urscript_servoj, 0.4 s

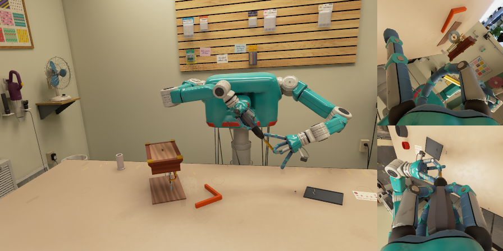R joints 85 35 -63 92 -79 62 27, 458 47 303, 0 62 -79, -71 -56 -43, 25, tips 0 -19 122, 19 0 122, 0 19 123, -17 0 122. L joints 37 51 -39 95 -61 57 21, 460 140 174, 1 -91 -42, 100 0 1, 0, tips 0 4 111, 90 0 114, 0 -5 111, -88 0 115. Torso joints 451. Base. Camera 1654 -11 643, -95 -19 -27, -17 98 -7
servoj([1.4832, 0.6120, -1.0968, 1.6119, -1.3770, 1.0904, 0.4685]) # right
rq_move(205) # right
set_thumb([0.000, -0.019, 0.122]) # right
set_index([0.019, 0.000, 0.122]) # right
set_middle([0.000, 0.019, 0.123]) # right
set_ring([-0.017, 0.000, 0.122]) # right
servoj([0.6487, 0.8851, -0.6746, 1.6542, -1.0621, 1.0027, 0.3702]) # left
rq_move(255) # left
set_thumb([0.000, 0.004, 0.111]) # left
set_index([0.090, 0.000, 0.114]) # left
set_middle([0.000, -0.005, 0.111]) # left
set_ring([-0.088, 0.000, 0.115]) # left
set_torso([0.451])
set_base([0.000, 0.000, 0.0000])

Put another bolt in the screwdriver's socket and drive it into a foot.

servoj([1.4802, 0.6091, -1.0984, 1.6090, -1.3789, 1.0872, 0.4654]) # right
rq_move(235) # right
set_thumb([0.000, 0.005, 0.107]) # right
set_index([-0.013, 0.002, 0.100]) # right
set_middle([0.001, -0.017, 0.097]) # right
set_ring([0.012, 0.002, 0.102]) # right
set_thumb([0.000, 0.004, 0.110]) # left
set_index([0.092, 0.000, 0.112]) # left
set_middle([0.000, -0.003, 0.109]) # left
set_ring([-0.088, 0.000, 0.116]) # left
set_base([0.000, 0.000, 0.0001])
